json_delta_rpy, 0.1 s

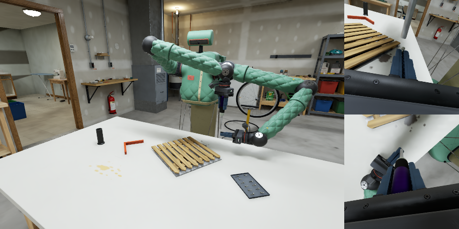R 534 333 271, 0 0 -100, -56 -83 0, 29. L 528 348 94, -1 -100 -6, -100 1 1, 2. Base. Camera 1536 540 539, -83 -46 -31, -48 88 0

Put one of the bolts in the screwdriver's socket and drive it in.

{"right": {"position": {"x": -0.1, "y": -0.4, "z": -0.5}, "grip": 0.18}, "left": {"rotation": {"roll": 0.1, "pitch": -0.4, "yaw": 0.2}, "grip": 0.04}}
